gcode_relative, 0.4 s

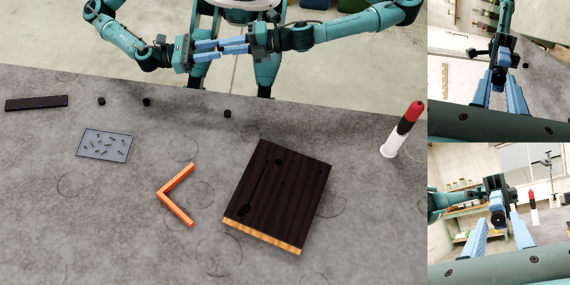R 400 -12 954, -9 96 27, 100 9 -1, 35. L 398 11 964, 8 -96 -25, -3 25 -97, 21. Base. Camera 1261 121 1830, -53 -9 -84, -17 99 0

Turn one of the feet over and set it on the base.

T1 G91 G1 X0.3 Y-1.9 Z-0.2 A0.0 B0.0 C0.0 S35.2
T2 G91 G1 X1.4 Y3.9 Z0.2 A0.5 B0.0 C0.0 S8.8
